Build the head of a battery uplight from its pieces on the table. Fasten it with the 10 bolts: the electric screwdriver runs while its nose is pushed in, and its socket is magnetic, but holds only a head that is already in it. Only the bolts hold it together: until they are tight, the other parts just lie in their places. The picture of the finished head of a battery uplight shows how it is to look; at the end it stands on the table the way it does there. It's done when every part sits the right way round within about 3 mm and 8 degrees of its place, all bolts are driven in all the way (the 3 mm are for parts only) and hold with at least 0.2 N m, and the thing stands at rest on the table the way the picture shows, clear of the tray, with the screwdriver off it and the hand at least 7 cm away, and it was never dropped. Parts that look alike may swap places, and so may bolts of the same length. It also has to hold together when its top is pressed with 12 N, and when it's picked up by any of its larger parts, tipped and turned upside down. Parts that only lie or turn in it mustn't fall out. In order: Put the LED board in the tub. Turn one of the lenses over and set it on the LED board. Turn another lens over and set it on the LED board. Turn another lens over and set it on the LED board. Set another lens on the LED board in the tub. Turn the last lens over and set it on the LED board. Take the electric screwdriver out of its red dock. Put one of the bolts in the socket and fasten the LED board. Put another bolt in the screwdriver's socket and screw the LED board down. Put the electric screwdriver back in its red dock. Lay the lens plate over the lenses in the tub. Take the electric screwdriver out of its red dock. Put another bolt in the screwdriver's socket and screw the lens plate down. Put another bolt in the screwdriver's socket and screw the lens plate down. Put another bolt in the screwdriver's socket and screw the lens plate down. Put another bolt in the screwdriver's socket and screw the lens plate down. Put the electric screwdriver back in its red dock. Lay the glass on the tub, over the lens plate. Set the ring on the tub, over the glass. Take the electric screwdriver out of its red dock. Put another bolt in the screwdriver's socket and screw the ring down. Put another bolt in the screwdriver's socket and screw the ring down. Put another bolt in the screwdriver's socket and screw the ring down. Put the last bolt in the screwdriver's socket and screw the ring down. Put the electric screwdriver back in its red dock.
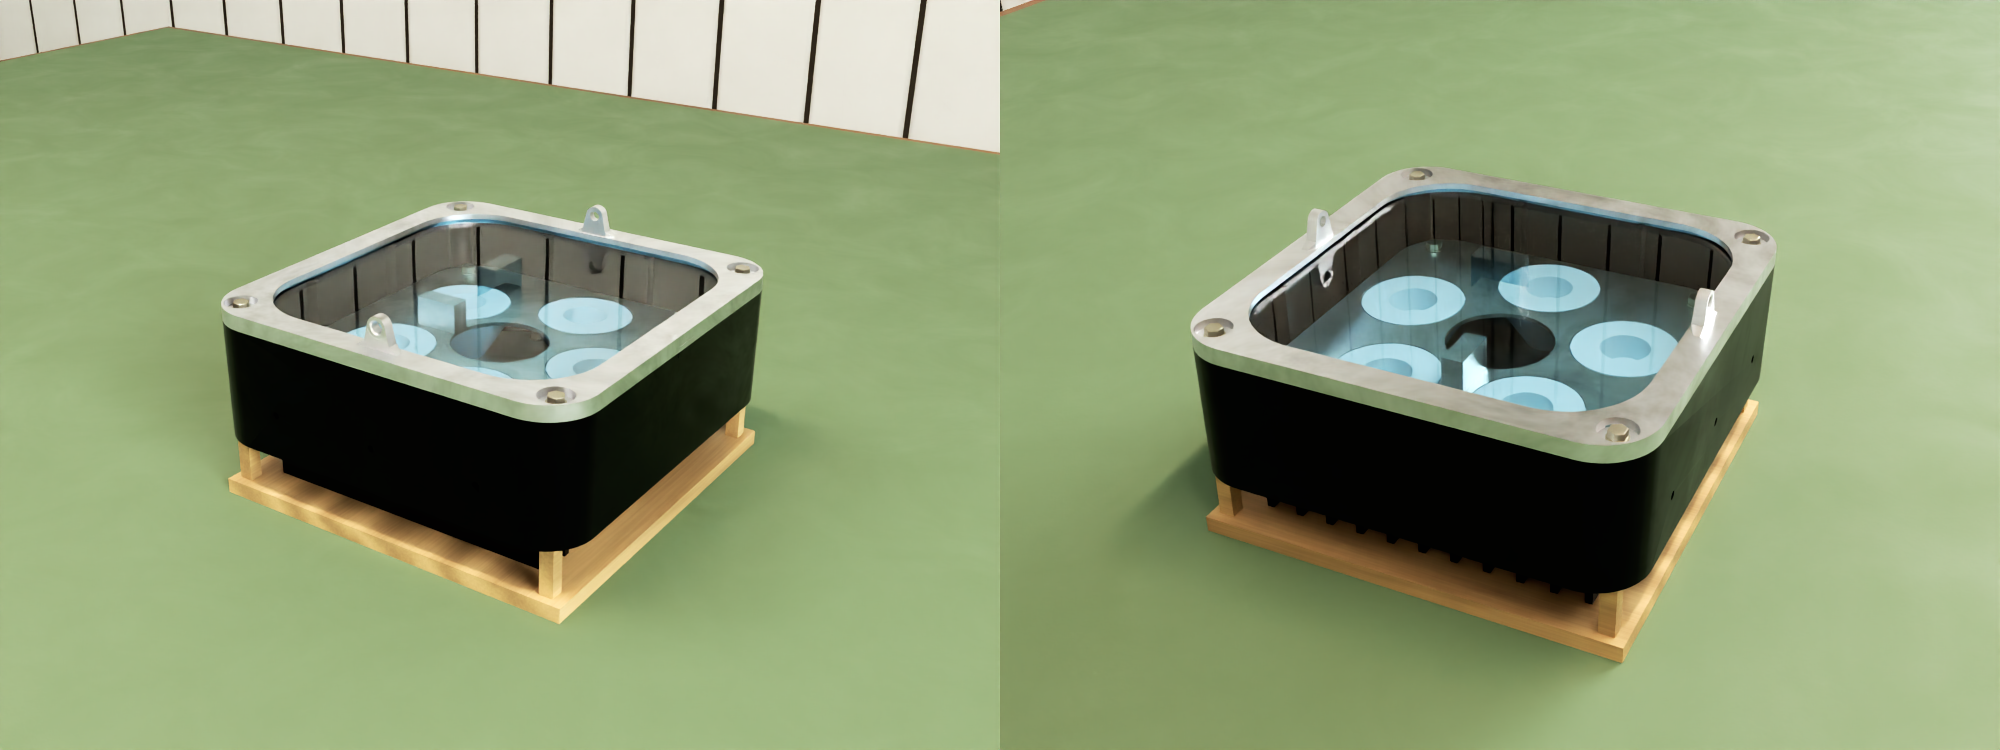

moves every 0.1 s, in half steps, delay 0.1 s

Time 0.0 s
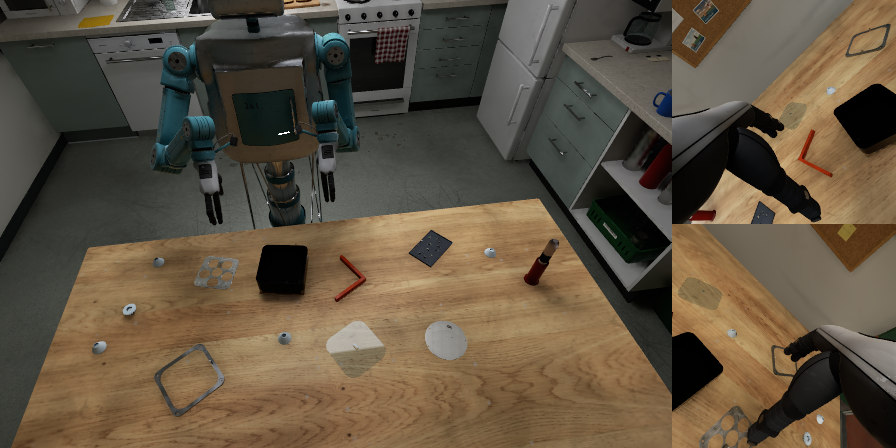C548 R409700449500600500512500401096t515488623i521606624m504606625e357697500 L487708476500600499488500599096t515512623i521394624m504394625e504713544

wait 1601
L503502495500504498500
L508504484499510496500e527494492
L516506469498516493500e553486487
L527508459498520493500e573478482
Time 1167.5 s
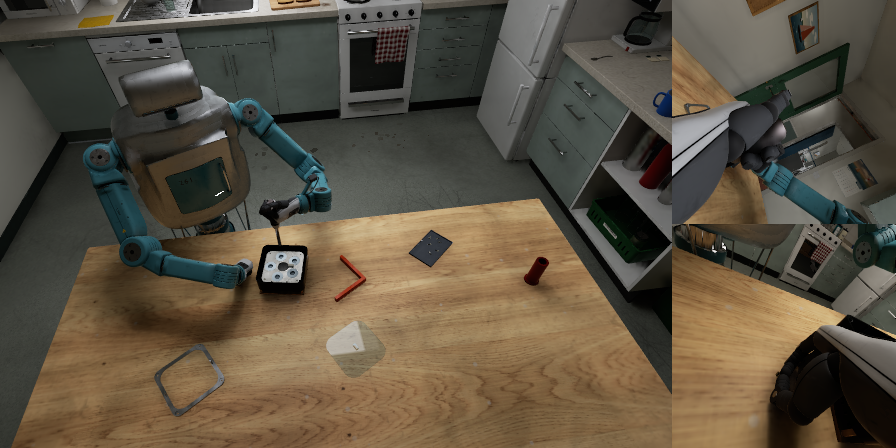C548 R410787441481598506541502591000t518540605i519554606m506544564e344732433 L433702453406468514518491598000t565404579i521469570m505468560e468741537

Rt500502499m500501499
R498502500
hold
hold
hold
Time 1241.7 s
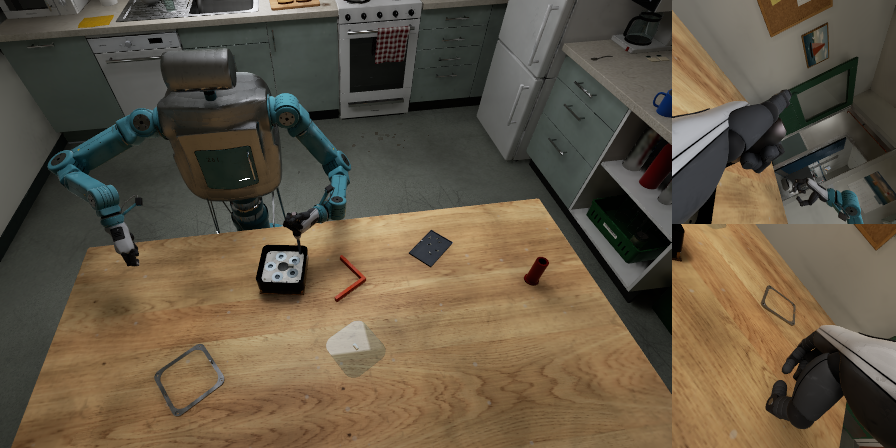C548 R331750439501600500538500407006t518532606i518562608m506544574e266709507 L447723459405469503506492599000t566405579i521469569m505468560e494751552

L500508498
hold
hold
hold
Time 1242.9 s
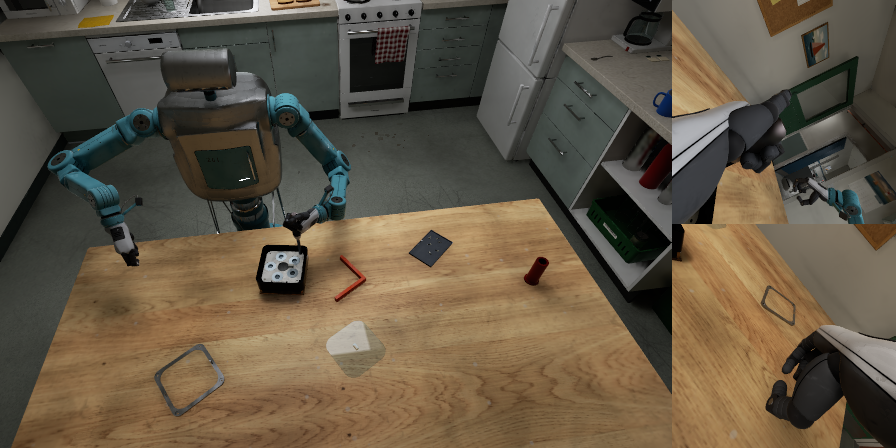C548 R331750439501600500538500407006t518532606i518562608m506544574e266710507 L447724459405469503506492599000t566405579i521469569m505468560e494751553

hold
hold
hold
hold
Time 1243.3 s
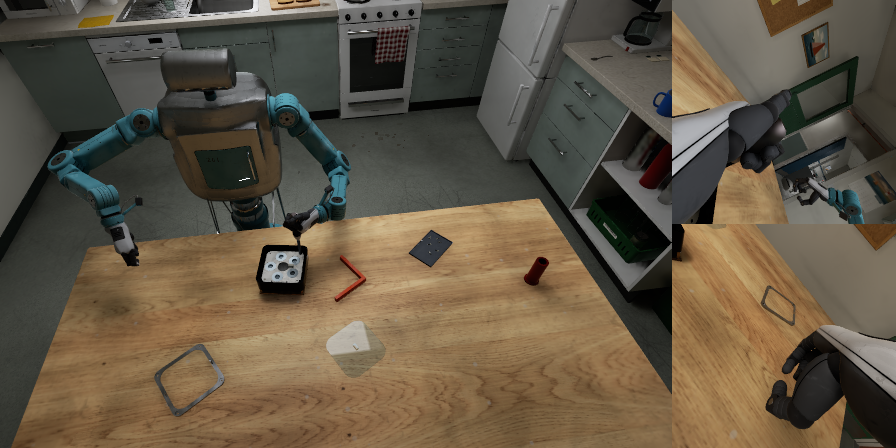C548 R331750439501600500538500407006t518532606i518562608m506544574e266710507 L447724459405469503506492599000t566405579i521469569m505468560e494751553

L500506500
hold
L502508499
L502506499
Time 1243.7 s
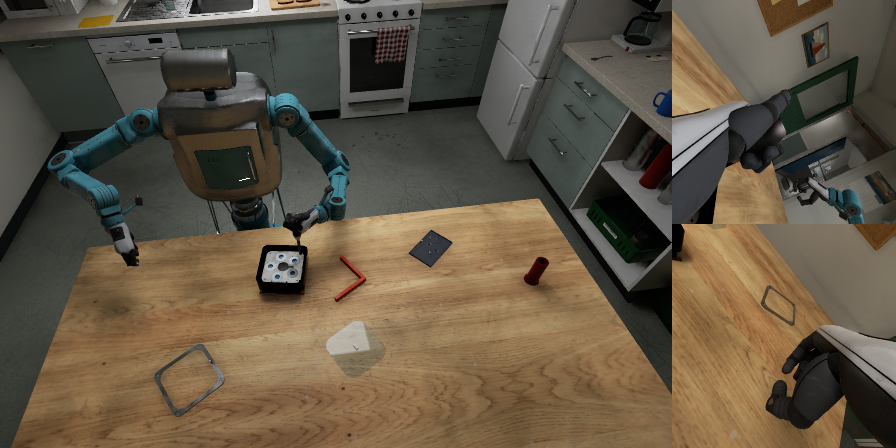C548 R331750439501600500538500407006t518532606i518562608m506544574e266709507 L447724459405469503506492599000t566405579i521469569m505468560e494751553

hold
L500506500
hold
hold
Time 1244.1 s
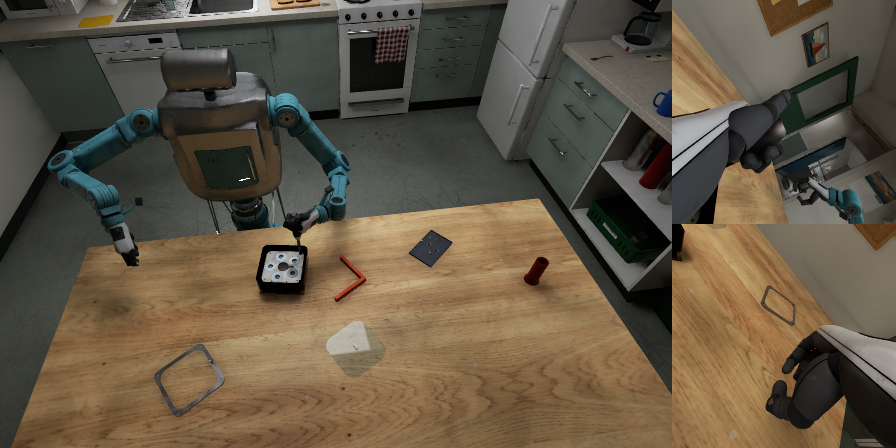C548 R331750439501600500538500407006t518532606i518562608m506544574e266710507 L447724459405469503506492599000t566405579i521469569m505468560e494751553

hold
L500506498
hold
hold
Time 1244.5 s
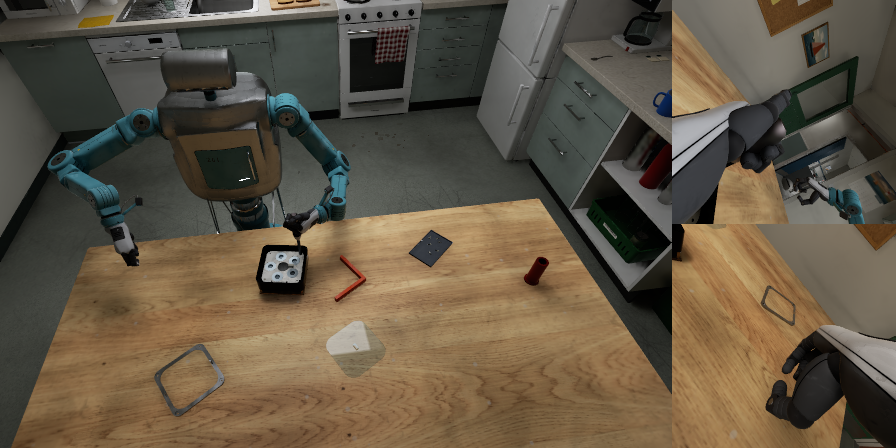C548 R331750439501600500538500407006t518532606i518562608m506544574e266710507 L447724459405469503506492599000t566405579i521469569m505468560e494751553

L502506499
L500506500
Le502498500
hold
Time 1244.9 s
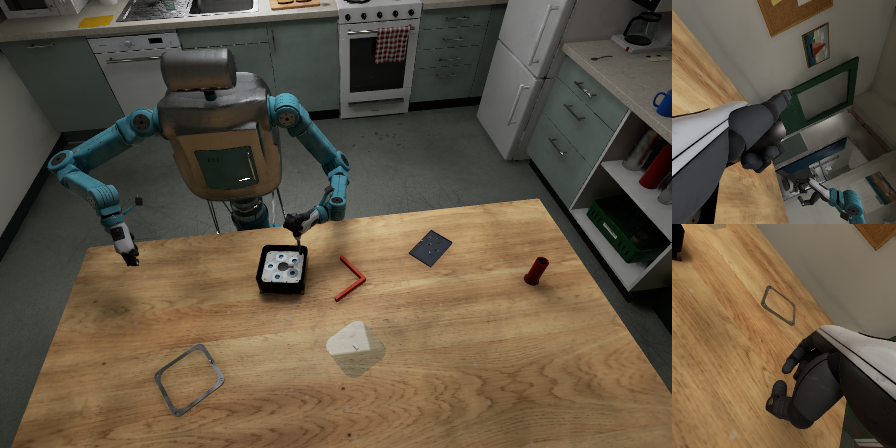C548 R331750439501600500538500407006t518532606i518562608m506544574e266709507 L447724459405469503506492600000t566405579i521469570m505468560e494751553

hold
L500508500
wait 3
L500508500
hold
L500508498
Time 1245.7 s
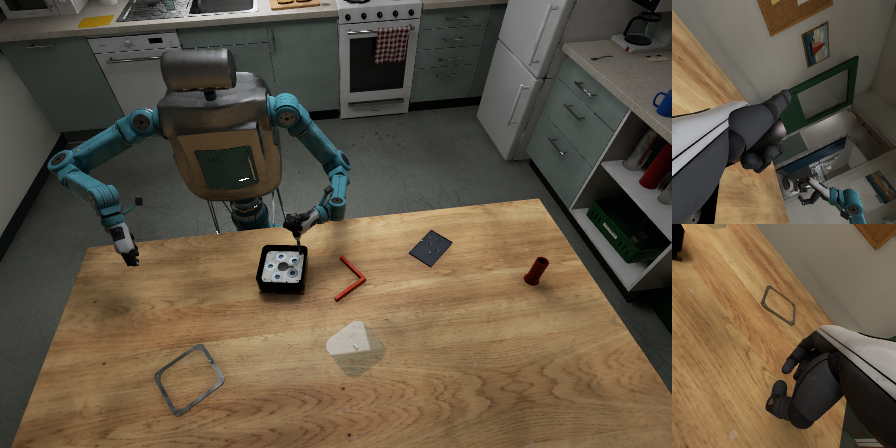C548 R331750439501600500538500407006t518532606i518562608m506544574e266709507 L447725459405469503506492600000t566405579i521469570m505468560e494750553

hold
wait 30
L502504500
L504500501
L506496500
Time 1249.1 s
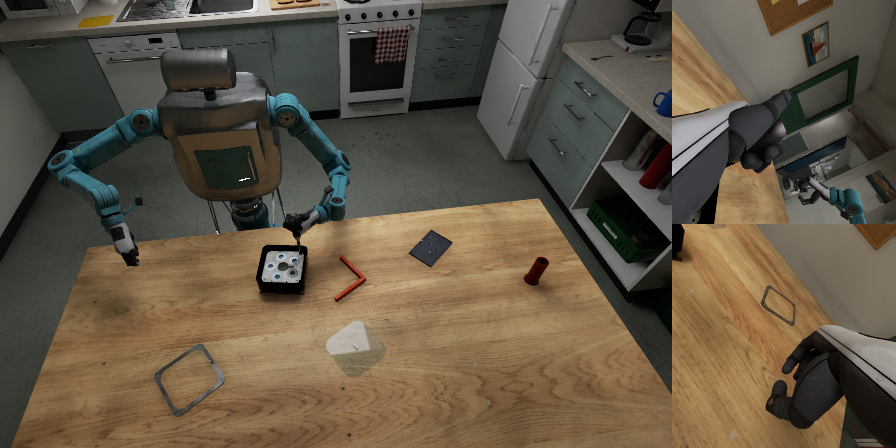C548 R331750439501600500538500407006t518532606i518562608m506544574e266709507 L447724459405469503506492600000t566405579i521469570m505468560e494750553

L507492498
L505488497
L505478497
L500458498
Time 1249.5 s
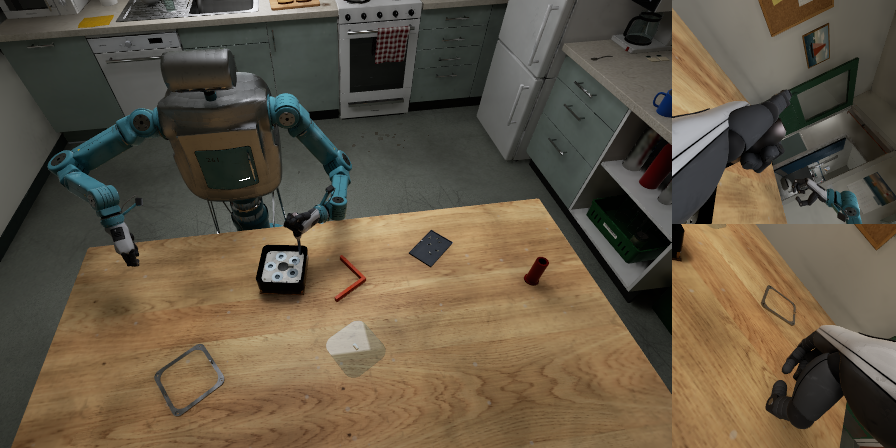C548 R331750439501600500538500407006t518532606i518562608m506544574e266710507 L448722458406467503506492599000t566405579i521469570m505468560e495750552

L498450500
L500454500
L502464500
L500480502
